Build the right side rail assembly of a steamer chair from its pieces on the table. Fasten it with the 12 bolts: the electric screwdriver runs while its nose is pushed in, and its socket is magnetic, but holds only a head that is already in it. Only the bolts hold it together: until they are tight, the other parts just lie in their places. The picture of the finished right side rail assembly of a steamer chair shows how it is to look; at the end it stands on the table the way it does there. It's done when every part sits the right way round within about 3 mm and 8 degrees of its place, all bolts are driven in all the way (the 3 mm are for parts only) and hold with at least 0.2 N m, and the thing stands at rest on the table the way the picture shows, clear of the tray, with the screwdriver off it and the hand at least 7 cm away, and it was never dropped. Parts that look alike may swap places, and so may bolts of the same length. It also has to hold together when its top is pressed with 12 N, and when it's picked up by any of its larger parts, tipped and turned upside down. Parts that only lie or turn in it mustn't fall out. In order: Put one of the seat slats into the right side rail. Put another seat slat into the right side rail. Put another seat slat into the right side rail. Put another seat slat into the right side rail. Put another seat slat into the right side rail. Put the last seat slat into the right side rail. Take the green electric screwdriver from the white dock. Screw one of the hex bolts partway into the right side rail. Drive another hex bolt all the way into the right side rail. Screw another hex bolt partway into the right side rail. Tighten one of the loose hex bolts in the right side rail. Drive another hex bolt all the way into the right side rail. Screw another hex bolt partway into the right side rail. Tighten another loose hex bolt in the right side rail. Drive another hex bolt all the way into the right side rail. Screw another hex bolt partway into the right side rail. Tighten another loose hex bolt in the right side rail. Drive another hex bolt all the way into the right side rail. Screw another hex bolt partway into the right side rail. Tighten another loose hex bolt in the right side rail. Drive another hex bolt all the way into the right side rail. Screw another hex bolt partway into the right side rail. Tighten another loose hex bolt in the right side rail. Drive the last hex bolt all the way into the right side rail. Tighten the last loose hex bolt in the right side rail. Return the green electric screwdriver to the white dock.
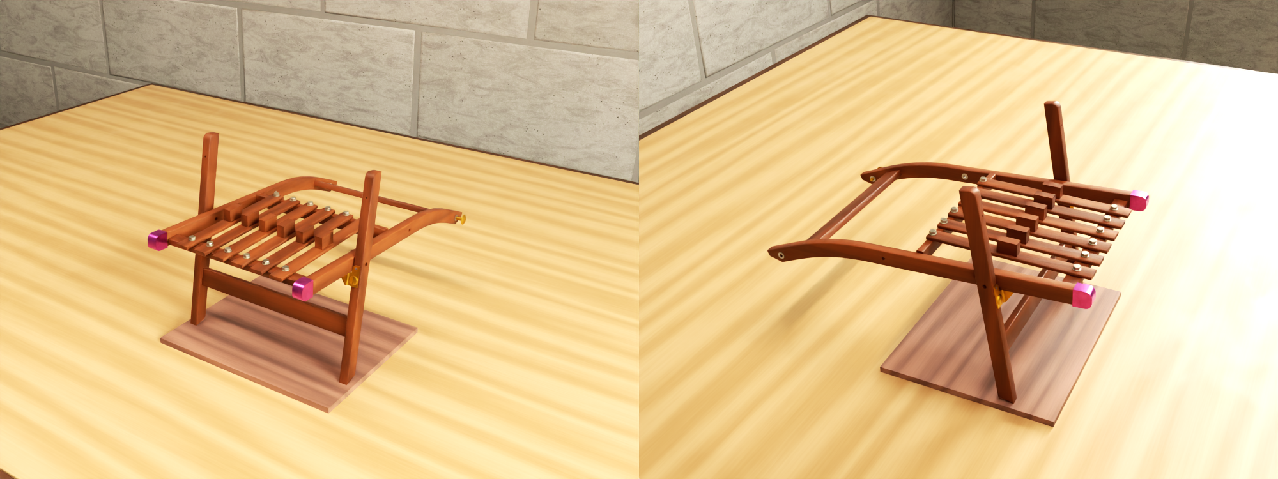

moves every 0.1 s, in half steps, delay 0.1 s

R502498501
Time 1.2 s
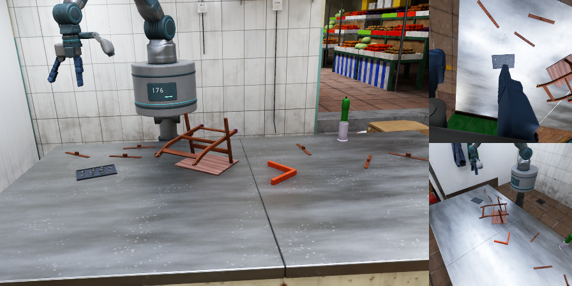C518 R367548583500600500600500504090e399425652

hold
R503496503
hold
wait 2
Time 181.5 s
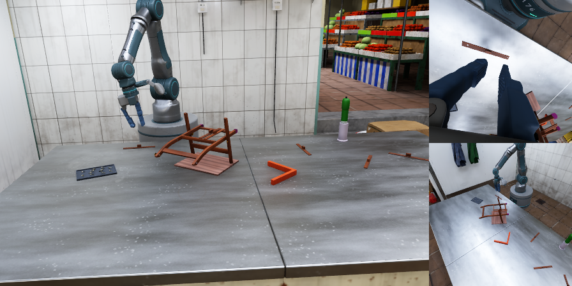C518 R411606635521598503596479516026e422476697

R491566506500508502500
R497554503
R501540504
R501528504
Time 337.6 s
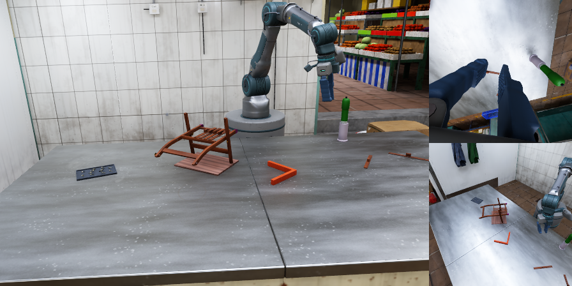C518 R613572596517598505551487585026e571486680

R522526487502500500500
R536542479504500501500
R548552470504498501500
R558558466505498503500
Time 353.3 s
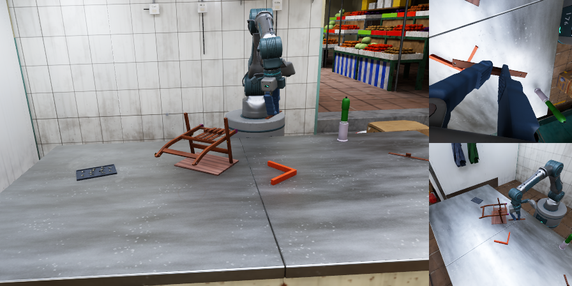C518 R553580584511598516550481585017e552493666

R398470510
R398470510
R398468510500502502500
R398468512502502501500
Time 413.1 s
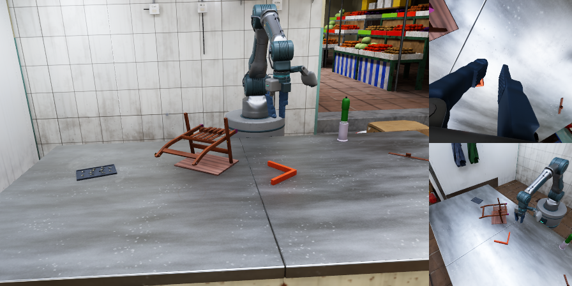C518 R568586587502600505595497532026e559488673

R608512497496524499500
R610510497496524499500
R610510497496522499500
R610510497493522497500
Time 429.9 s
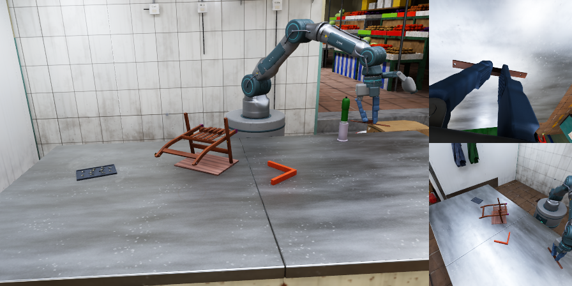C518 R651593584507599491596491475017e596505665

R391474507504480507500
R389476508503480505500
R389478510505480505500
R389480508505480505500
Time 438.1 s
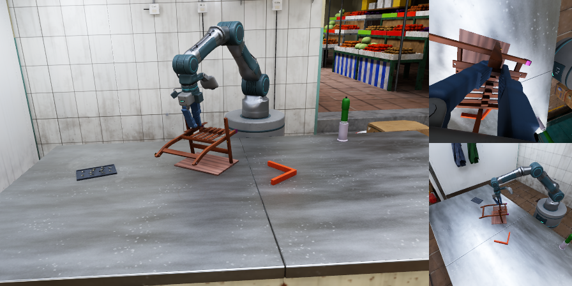C518 R478594593512598517553479582017e517505662

R502512501
R502508501
R503504503
R503502503
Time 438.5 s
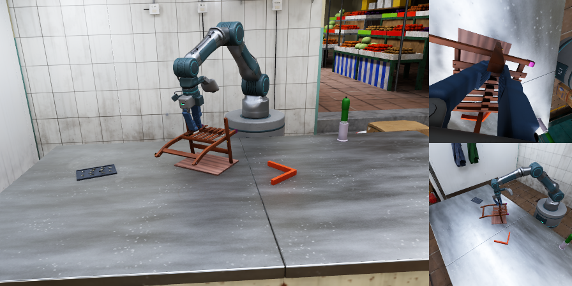C518 R479597593512598517553479582017e517506661

hold
hold
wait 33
R500498500
R499500496
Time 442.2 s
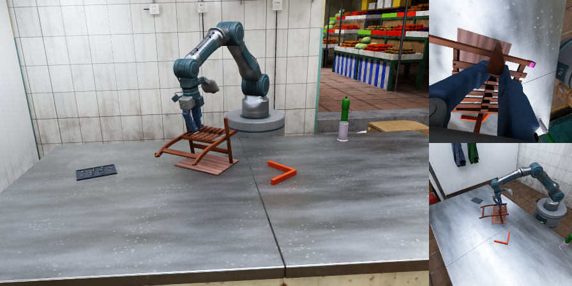C518 R479598593512598517553479582017e517506661

hold
R500500500
hold
hold
hold
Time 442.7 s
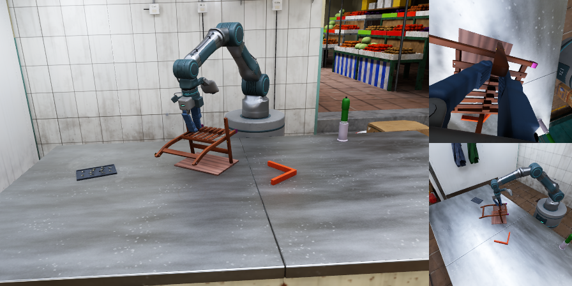C518 R478598593512598517553479582017e516506661

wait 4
R502500501500500500515
R502500501500500500506
hold
hold
R502500501500500500504
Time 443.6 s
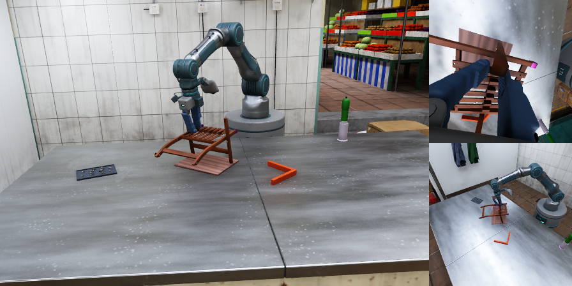C518 R478598593512598517553480582022e516506661

R503498503
R503494503
R503492503
R503484503
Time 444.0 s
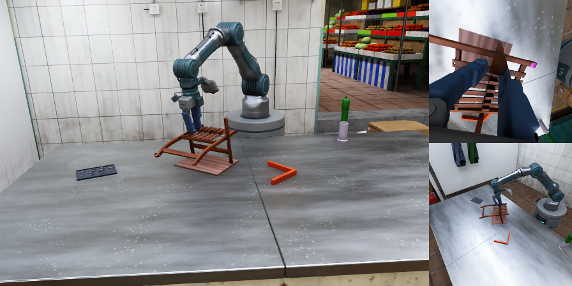C518 R478598593512598517553480582027e516506661

R503478505
R503474503
R501476504
R500476502
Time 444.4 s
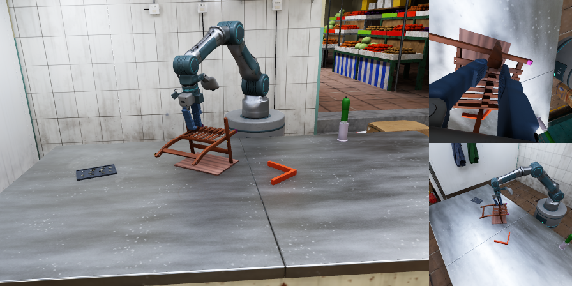C518 R479593593512598517553480582026e517505662

R503482503
R502490501
R502496501
hold
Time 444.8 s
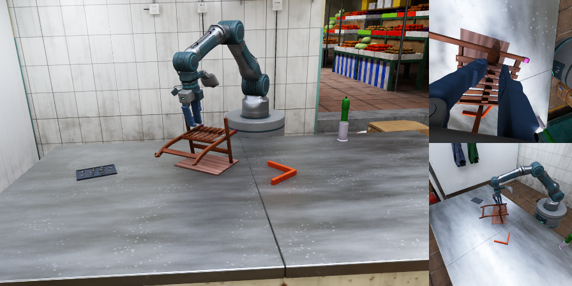C518 R479592593512598517553479582026e517504662

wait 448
R500482502
R500462502499500502522
R505436503496500507500
R509418504489500513500
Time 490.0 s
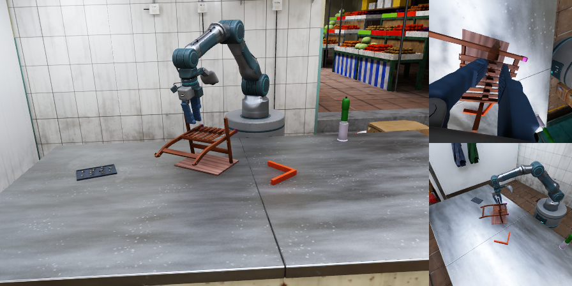C518 R479585593510598516553481583028e518502664

R519404510488500517500
R530398515492500516500
R546402520496498517500
R555408524498498517500
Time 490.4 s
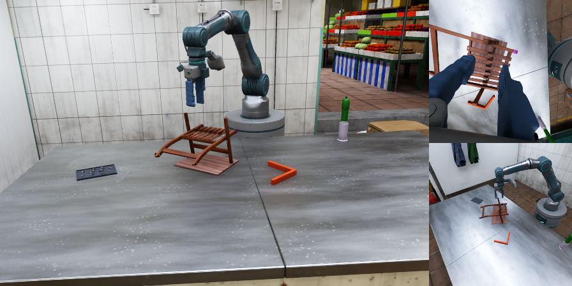C518 R483568595500600509555492583048e525494672

R565418532500496516500
R572426535501494514500
R579434537501492514500
R583440540502492516500
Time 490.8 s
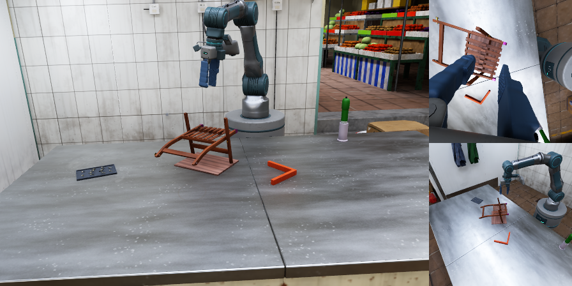C518 R498551601487599508551500586048e539483686

R588446541504490516500
R592452540503488514500
R592458540501488514500
R592462542501486514500
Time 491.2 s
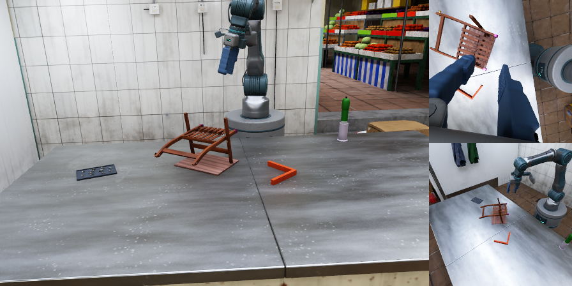C518 R516541609475597508545504589048e549477698

R596468543501484514500
R598474541501482514500
R598478541501480514500
R596478541499478513500
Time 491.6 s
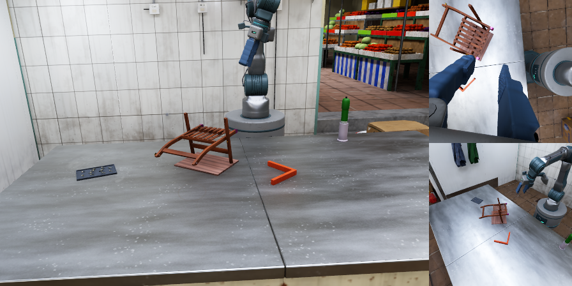C518 R536536617464593504532508594048e554475709

R596482543499476513500
R598486543499476513500
R601492530499474515500
R605496517497474513500
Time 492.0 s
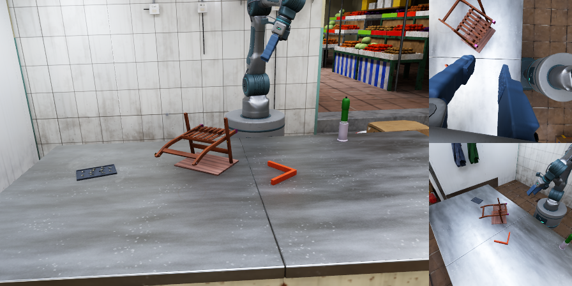C518 R556533625454589495514513598048e556474718

R606500514497474513500
R607500518495474514500
R606504522495472515500
R602508525495472514500
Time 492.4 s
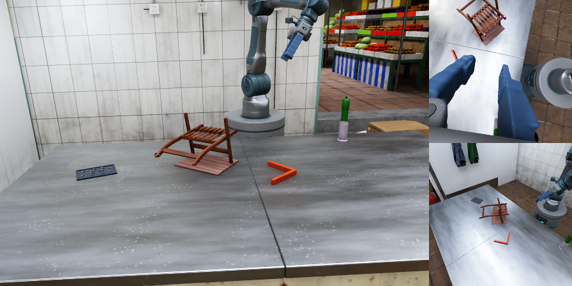C518 R577533628446582483494517598048e559474718

R600514532497472513500
R599516538495474515500
R596520543493472516500
R594522544493472516500
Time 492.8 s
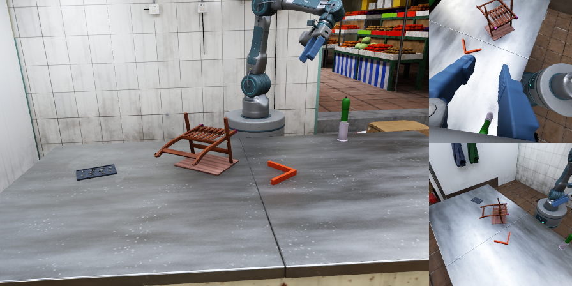C518 R598537635442575468473519594048e564474717

R588526549494472518500
R586530552494472518500
R582536553492472520500
R580540551490474521500
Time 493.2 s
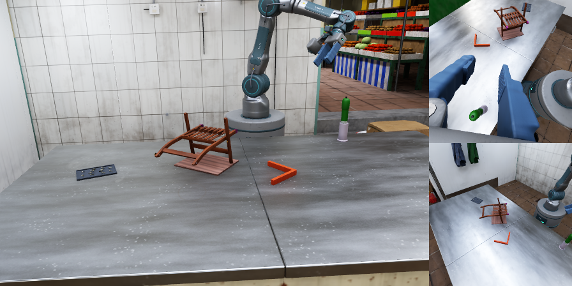C518 R616542645440565453453519586048e573475717

R580548545489476521500
R582552534489478521500
R581558528489482521500
R577564523487484522500
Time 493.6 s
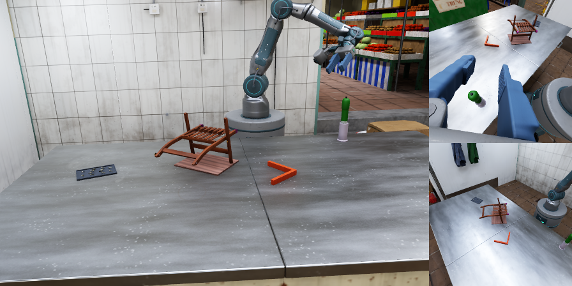C518 R633553652439550438437517576048e589480716

R571570522487484522500
R564576520487484522500
R555582516487486522500
R545588510487488522500
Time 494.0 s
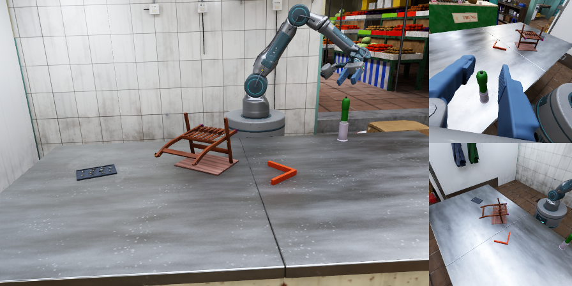C518 R646569656440534428427513567048e610491716

R534592506489488521500
R523596503491490523500
R513590501492494520500
R505582497494496518500
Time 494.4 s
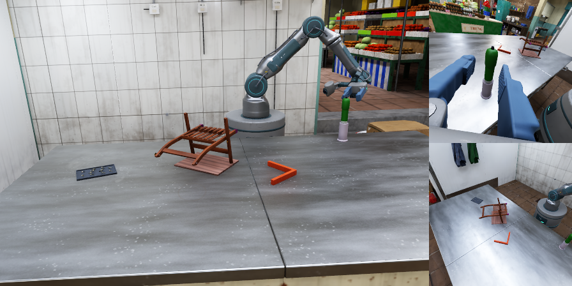C518 R652588657440518422422506562048e628506716

R497566495497500515500
R490552492499504513500
R487530487500504508500
R484512483
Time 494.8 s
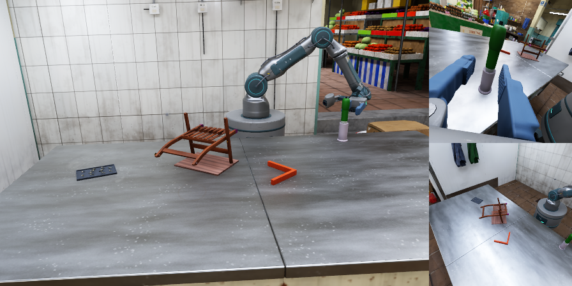C518 R651600655437511423422500563048e636516713

R487498487
R491496496
hold
hold
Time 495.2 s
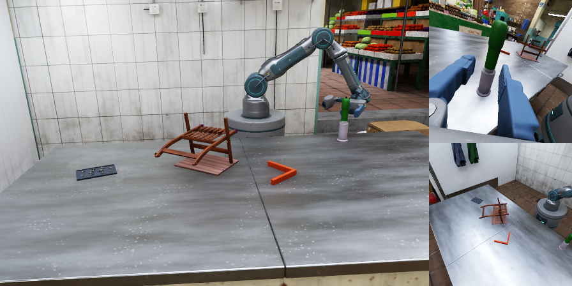C518 R650600653438511423422499563048e635516712

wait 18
R498498500
R491498490
R485498479
R476498469
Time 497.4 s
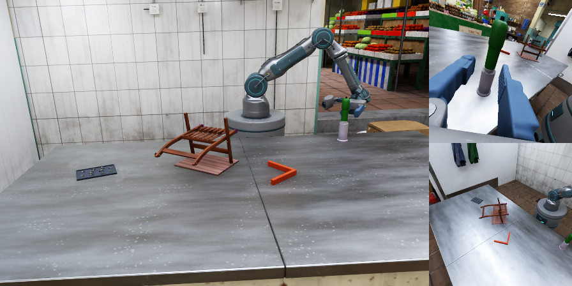C518 R649600651437511423422499563048e635515711

R474498467500500498500
R471498464
R473496465
R475496465
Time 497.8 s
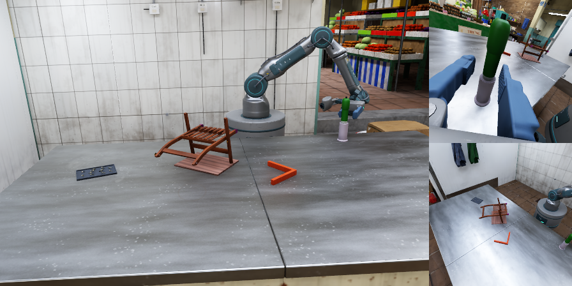C518 R644600645437512423422500563048e633514707

R476496469
R481498474
R489498480
hold
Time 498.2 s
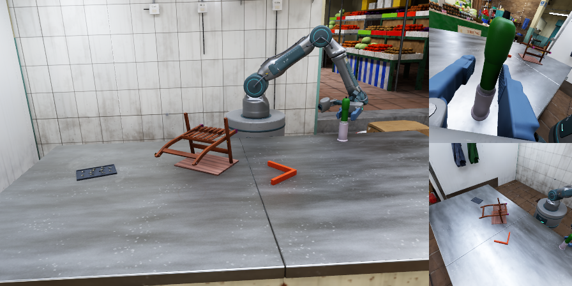C518 R640600638437512423422500563048e631513703

R497496497
hold
R498496500500500500460
R499498502500500500460
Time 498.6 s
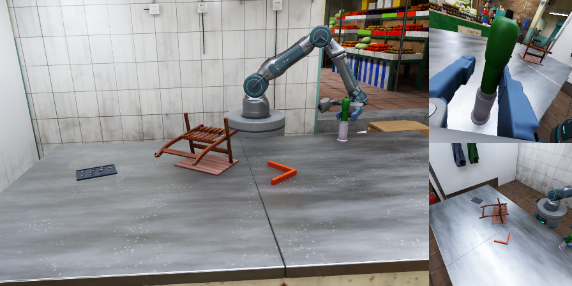C518 R640600637437512423422500563048e631513702

R499498502500500500460
R499498502500500500467
hold
hold
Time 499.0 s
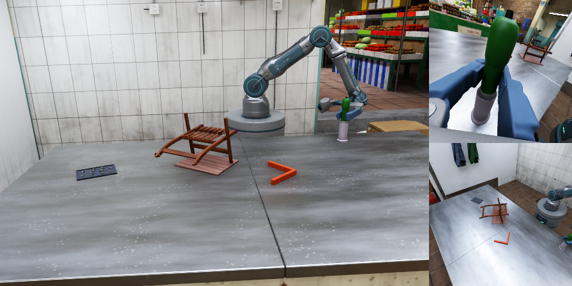C518 R640600637437512423422500563025e631513702

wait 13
R499492502
R498478500
R498456500
R497436503
R499424502
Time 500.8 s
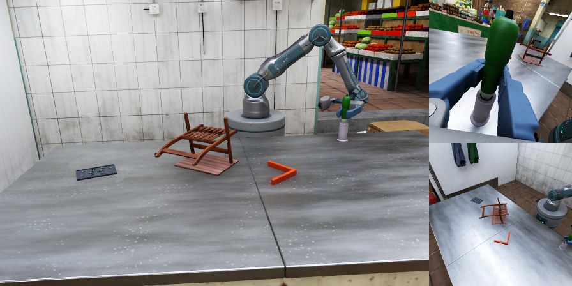C518 R640595637437512423422499563025e627508703

R499418502498500499500
R498420500
R499428502
R499440502
